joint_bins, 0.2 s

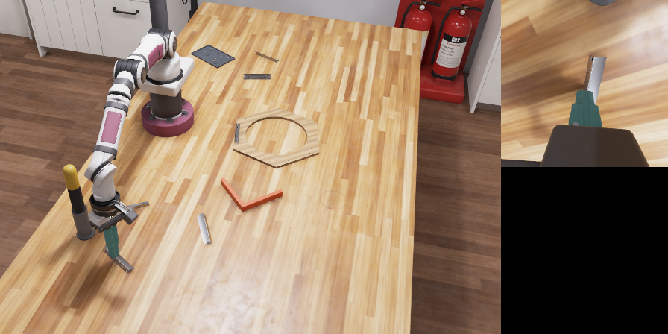R joints 83 70 45 -17 68 104, 78 -584 34, 3 -12 -99, 44 89 -10, 0. Camera 603 -1361 1107, -17 73 -66, 97 25 2

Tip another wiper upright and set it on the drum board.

128 131 128 129 123 136 0
